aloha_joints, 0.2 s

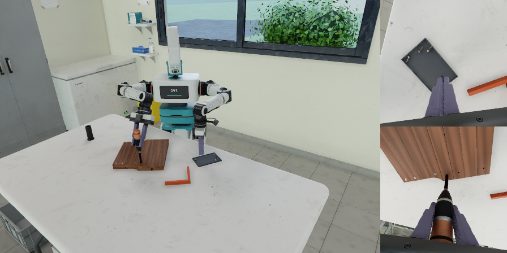R joints 106 10 -98 58 -103 80 -115, 696 -104 163, 52 -14 -84, 26 96 0, 36. L joints 99 24 -96 51 -82 94 115, 612 232 76, 0 0 -100, 100 -3 0, 2. Torso joints 202. Base. Camera 1914 384 875, -89 -14 -44, -14 99 -4
[1.736, 0.422, -1.679, 0.897, -1.429, 1.635, 2.014, 0.01, 1.854, 0.175, -1.702, 1.018, -1.802, 1.394, -2.015, 0.28, 0.202, 0.000, 0.000, 0.000]

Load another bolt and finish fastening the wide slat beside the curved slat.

[1.731, 0.426, -1.665, 0.911, -1.419, 1.630, 1.950, 0.00, 1.849, 0.176, -1.705, 1.021, -1.805, 1.388, -2.011, 0.00, 0.202, 0.000, 0.000, 0.000]
